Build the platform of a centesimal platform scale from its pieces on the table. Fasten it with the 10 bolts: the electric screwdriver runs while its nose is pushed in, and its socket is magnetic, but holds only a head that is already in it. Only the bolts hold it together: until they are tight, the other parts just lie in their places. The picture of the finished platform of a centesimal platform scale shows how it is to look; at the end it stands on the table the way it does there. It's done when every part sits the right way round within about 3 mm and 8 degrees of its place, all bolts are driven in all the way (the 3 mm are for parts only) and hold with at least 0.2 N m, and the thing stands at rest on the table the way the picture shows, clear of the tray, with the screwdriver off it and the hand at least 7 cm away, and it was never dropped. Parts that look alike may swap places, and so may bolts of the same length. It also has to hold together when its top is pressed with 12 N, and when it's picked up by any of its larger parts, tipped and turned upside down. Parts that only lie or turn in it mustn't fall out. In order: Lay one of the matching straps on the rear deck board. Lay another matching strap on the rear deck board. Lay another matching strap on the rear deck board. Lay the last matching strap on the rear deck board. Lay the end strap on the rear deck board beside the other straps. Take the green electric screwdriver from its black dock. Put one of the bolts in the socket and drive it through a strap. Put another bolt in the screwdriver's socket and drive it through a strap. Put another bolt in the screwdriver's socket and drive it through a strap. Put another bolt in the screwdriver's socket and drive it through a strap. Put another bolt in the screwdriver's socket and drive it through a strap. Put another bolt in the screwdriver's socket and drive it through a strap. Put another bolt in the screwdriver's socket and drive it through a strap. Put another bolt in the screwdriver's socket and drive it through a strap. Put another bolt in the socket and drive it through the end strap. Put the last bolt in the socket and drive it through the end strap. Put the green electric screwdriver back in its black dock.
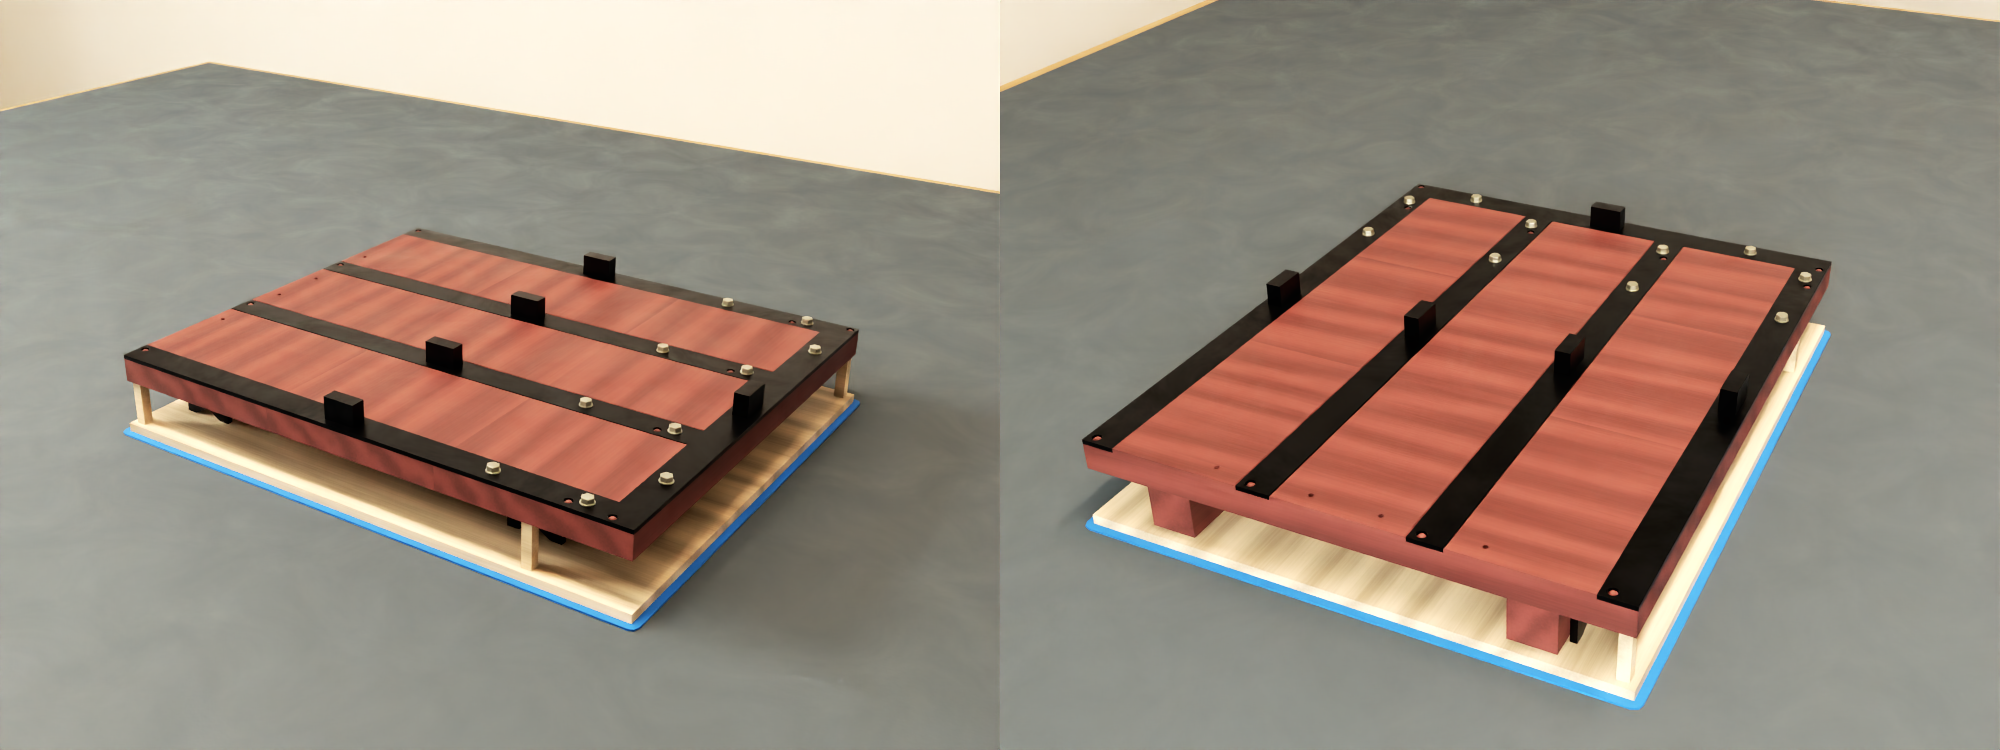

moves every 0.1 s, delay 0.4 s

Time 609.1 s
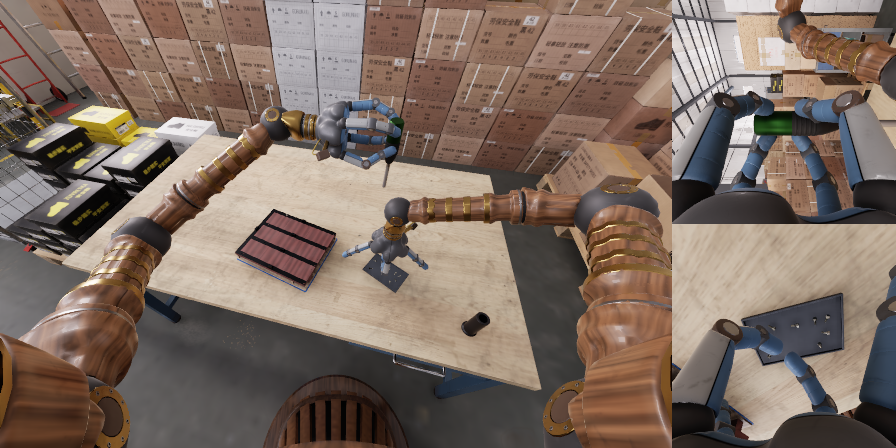C551 R546699365500600500487500401012t500484663i646500657m500515663r354500658e633585324 L532578381598501483487571430043t500533677i532501677m499470677r470499677e389613328 E500550

R507499493500495500500 Lt497478488
R502499497 Lt497478488
Lt497478488
Lt497478488
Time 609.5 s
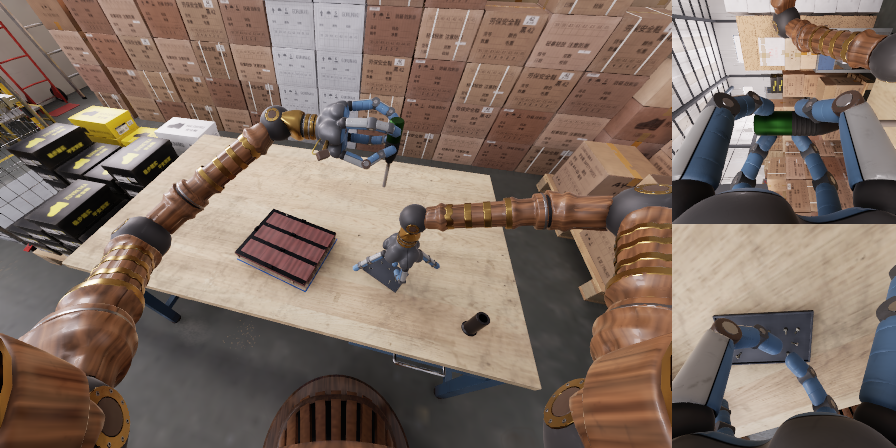C551 R555698359500600500506500400014t500484663i646500657m500516663r354500658e639580320 L532578381598501482487571430043t500533677i532501677m499470677r470499677e389613329 E500550

Lt497478488
Lt497478488
Lt497478488
Lt497478488
